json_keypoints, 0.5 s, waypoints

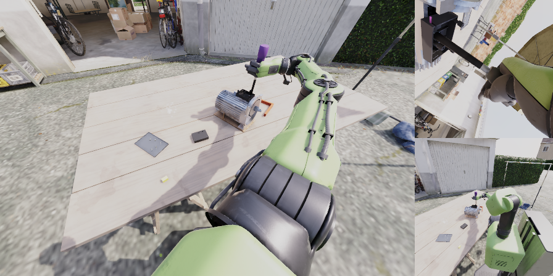R 415 -691 279, 99 -12 -5, 12 99 -5, 0, tips 10 59 120, 19 47 119, 6 45 75, -9 36 66. Base. Head -48 50. Camera 102 -58 560, 43 -48 -77, -74 -67 0
{"arm": {"points": [296.0, -675.6, 285.4, 413.7, -700.4, 279.9, 416.1, -680.6, 278.9], "thumb": [10.3, 58.6, 119.5], "index": [19.0, 46.7, 119.3], "middle": [5.8, 45.2, 74.9], "ring": [-9.4, 36.4, 66.3]}, "base": [0.0, 0.0, 0.000], "head": [-0.838, 0.871]}

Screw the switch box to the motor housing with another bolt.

{"arm": {"points": [295.5, -675.3, 279.9, 413.1, -700.5, 273.6, 415.6, -680.7, 272.4], "thumb": [19.8, 82.1, 105.4], "index": [20.9, 33.5, 111.7], "middle": [5.8, 43.9, 72.0], "ring": [-9.2, 37.8, 61.5]}, "base": [0.1, 0.0, -0.001], "head": [-0.836, 0.872]}
